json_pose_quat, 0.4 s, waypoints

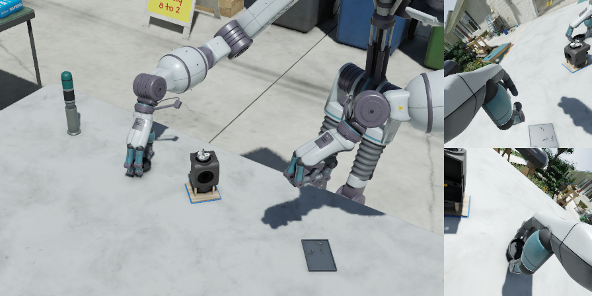R 761 -263 20, 0 0 -100, 87 50 0, 57, tips 22 19 153, 34 96 154, 9 97 154. L 621 298 245, 0 0 -100, -94 34 0, 8, tips 24 -38 133, 26 -78 135, 9 -55 93. Base. Camera 1482 913 1112, -54 -59 -60, -76 64 5
{"right": {"position": [0.761, -0.263, 0.020], "rotation": [0.000, -0.501, -0.866, 0.002], "gripper": 0.057, "thumb": [0.022, 0.019, 0.153], "index": [0.034, 0.096, 0.154], "middle": [0.009, 0.097, 0.154]}, "left": {"position": [0.621, 0.298, 0.245], "rotation": [0.001, -0.574, 0.819, 0.000], "gripper": 0.008, "thumb": [0.024, -0.038, 0.133], "index": [0.026, -0.078, 0.135], "middle": [0.009, -0.055, 0.093]}, "base": [0.000, 0.000, 0.000]}

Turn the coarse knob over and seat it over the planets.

{"right": {"gripper": 0.040, "thumb": [0.022, 0.029, 0.152], "index": [0.033, 0.090, 0.154], "middle": [0.009, 0.090, 0.153]}, "left": {"index": [0.026, -0.079, 0.135], "middle": [0.009, -0.054, 0.093]}}
